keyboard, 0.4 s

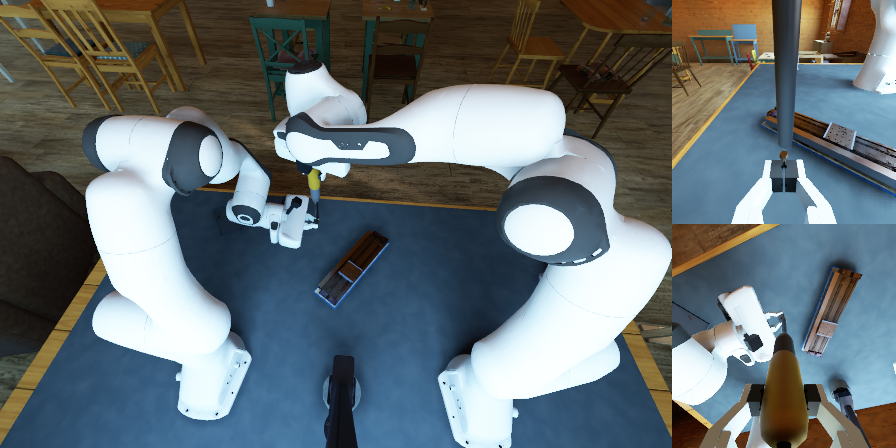R -61 552 573, 0 100 0, 90 0 -43, 34. L -72 784 574, 99 15 -9, -9 0 -100, 2. Camera 904, 0 81 59, 100 0 0

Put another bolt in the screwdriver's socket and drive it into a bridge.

R> x34 L> r10 s1 x2
